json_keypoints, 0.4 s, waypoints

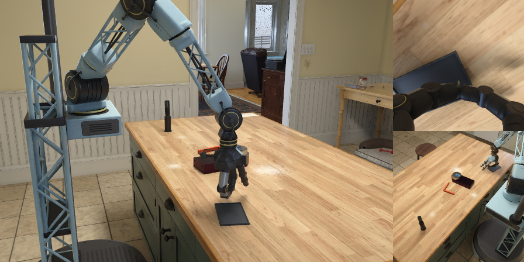R 486 -452 806, 1 -3 -100, 68 73 -1, 0, tips 0 -13 158, 30 113 166, 0 10 160, -30 115 165. Camera -14 -1526 1362, 32 91 -26, 94 -33 0
{"arm": {"points": [484.1, -448.6, 925.8, 478.9, -459.2, 805.9, 492.5, -444.6, 805.7], "thumb": [0.0, -12.7, 158.2], "index": [30.3, 112.5, 166.2], "middle": [0.0, 10.1, 159.9], "ring": [-30.3, 115.1, 165.2]}}

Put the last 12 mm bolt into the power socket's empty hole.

{"arm": {"points": [493.7, -416.7, 970.2, 491.4, -433.9, 851.0, 505.1, -419.3, 850.3], "thumb": [0.0, -11.5, 157.8], "index": [30.3, 112.6, 166.1], "middle": [0.0, 7.6, 158.7], "ring": [-30.3, 118.3, 162.4]}}
